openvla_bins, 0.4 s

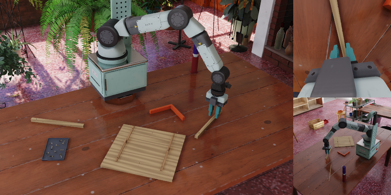R 339 83 1798, -3 84 54, -82 -33 47, 26. Camera 1068, 2 -84 -54

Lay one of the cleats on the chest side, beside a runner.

133 122 136 126 129 126 69
